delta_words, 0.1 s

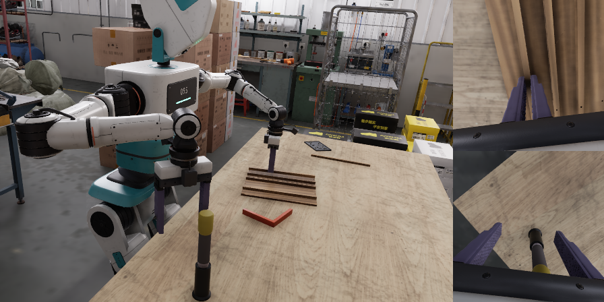R -77 500 815, -1 100 1, 88 0 47, 100. L 246 646 1555, 0 100 1, -19 1 -98, 10. Base. Camera 678, 2 35 94, 100 -7 0

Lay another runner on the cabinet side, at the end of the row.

R right 0 L right 1 down 2 away 1 tipright 1 close 10 B500500500
